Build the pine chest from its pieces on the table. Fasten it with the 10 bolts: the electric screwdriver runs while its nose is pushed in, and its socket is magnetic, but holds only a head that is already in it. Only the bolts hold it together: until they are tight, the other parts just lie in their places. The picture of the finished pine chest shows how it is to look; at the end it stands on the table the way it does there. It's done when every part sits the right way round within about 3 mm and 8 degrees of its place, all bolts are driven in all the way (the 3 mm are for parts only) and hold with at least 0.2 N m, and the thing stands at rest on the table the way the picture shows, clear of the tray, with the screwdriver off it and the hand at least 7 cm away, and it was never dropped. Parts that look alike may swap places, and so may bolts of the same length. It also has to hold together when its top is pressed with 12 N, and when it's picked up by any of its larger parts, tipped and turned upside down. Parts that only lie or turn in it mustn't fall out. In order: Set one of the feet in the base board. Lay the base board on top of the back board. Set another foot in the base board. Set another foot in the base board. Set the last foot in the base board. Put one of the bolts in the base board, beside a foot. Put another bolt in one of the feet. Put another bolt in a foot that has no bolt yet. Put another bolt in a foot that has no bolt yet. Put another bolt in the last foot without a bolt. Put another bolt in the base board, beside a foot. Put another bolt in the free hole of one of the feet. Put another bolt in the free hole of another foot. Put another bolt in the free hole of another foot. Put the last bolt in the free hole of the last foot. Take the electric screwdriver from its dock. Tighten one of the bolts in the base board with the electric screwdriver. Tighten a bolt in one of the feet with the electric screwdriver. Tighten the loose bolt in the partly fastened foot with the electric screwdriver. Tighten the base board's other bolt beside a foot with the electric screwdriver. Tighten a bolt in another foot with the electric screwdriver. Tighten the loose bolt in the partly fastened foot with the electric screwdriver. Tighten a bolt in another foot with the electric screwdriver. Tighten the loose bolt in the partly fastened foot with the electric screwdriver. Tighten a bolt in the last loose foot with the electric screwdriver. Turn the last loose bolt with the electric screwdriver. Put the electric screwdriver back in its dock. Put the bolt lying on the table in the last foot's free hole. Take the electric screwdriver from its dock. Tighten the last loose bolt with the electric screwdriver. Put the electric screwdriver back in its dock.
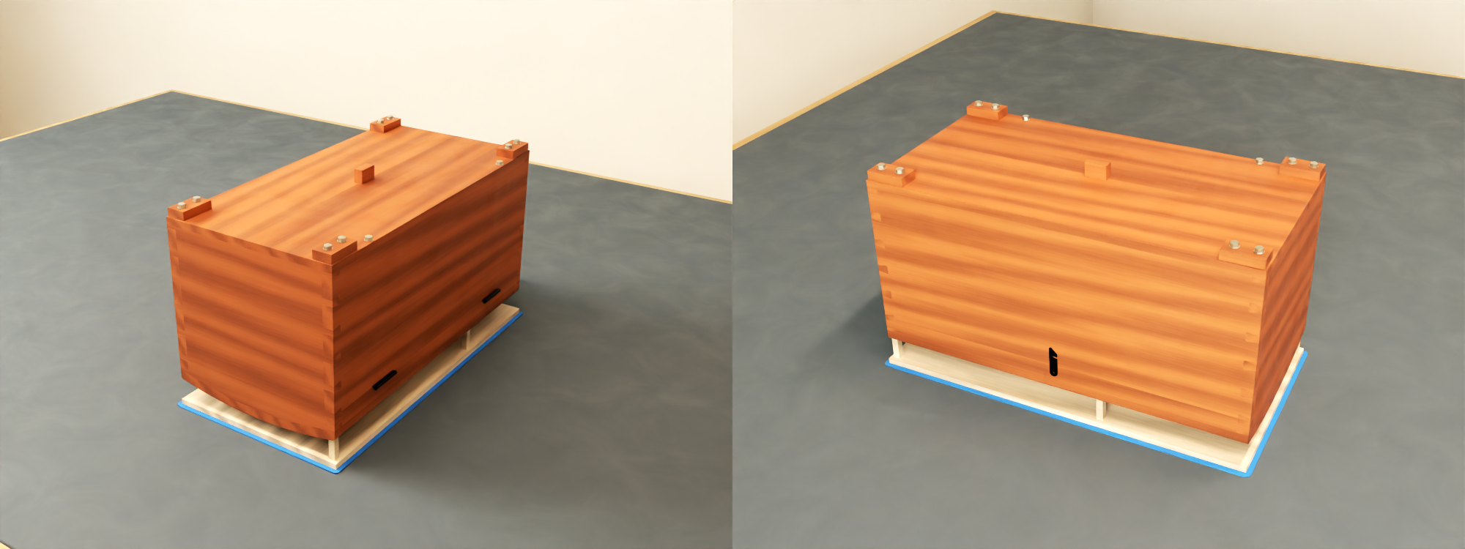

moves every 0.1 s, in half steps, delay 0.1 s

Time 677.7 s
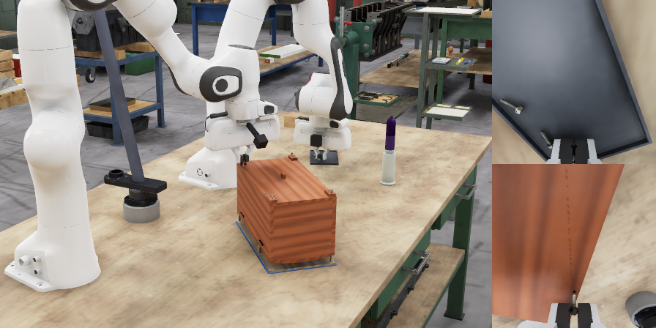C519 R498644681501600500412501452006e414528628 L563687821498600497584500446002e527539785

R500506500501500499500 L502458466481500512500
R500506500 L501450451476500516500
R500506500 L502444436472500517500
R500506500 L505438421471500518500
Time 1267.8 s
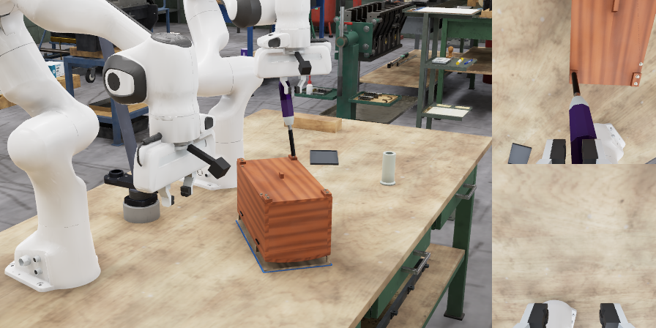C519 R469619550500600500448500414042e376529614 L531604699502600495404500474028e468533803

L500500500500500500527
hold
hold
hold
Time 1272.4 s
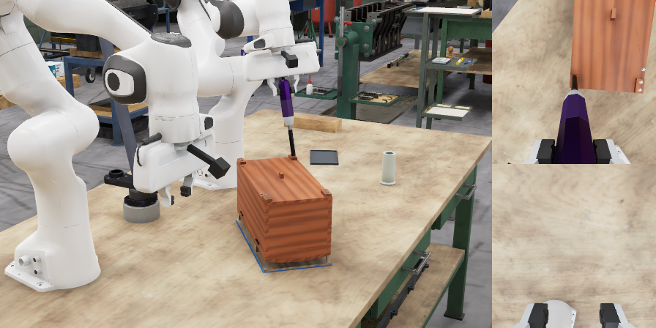C519 R469619549500600500448500414042e376529614 L526606705514596476404507472029e458544820

hold
hold
hold
L500502503
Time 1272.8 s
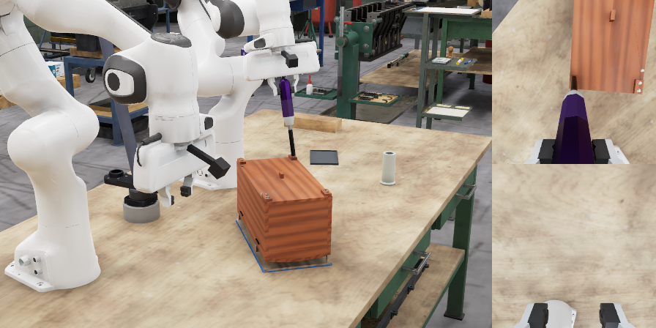C519 R469619550500600500448500414042e376529614 L526606705514596476404507472029e458545820

hold
hold
hold
hold
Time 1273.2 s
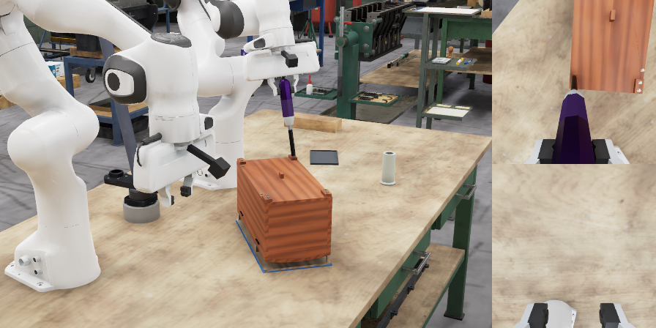C519 R469619550500600500448500414042e376529614 L526606705514596476404507472029e458545820

hold
hold
hold
hold
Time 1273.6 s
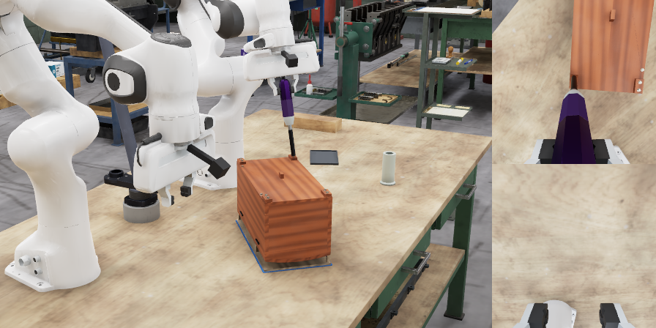C519 R469619549500600500448500414042e376529614 L526606705514596476404507472028e458545820

hold
L500502500
hold
hold
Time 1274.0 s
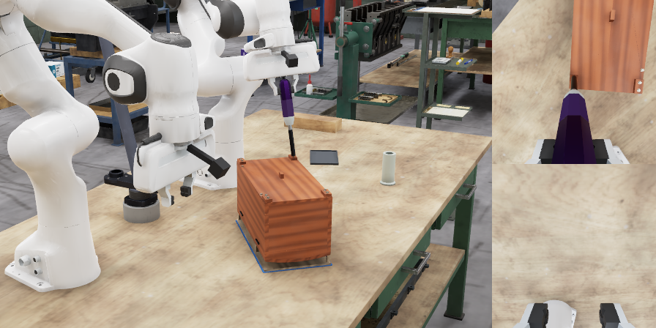C519 R469619550500600500448500414042e376529614 L526605705514596475404507472027e458545820

hold
hold
hold
hold
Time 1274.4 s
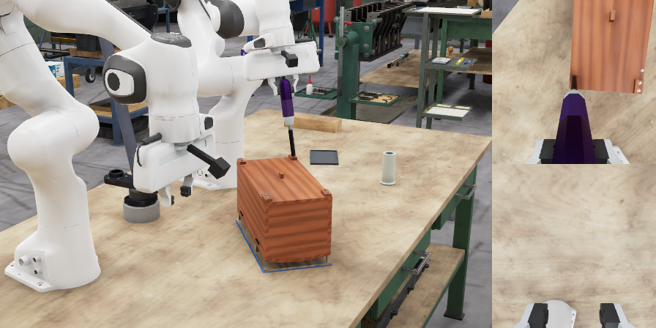C519 R469619550500600500448500414042e376529614 L526605705514596476404507472027e458545820

L500504500
L501502501
hold
hold
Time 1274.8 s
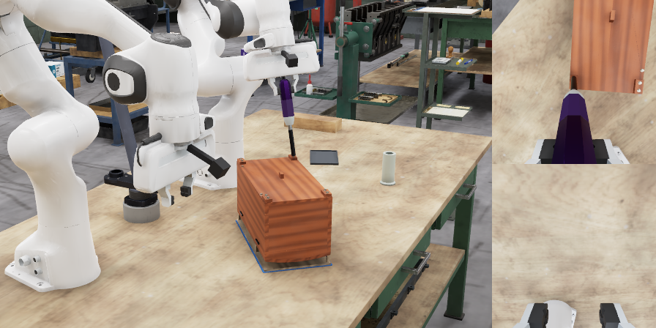C519 R469619550500600500448500414042e376529614 L526605705514596476404507472028e458545820

hold
L500504500
L500502500
hold
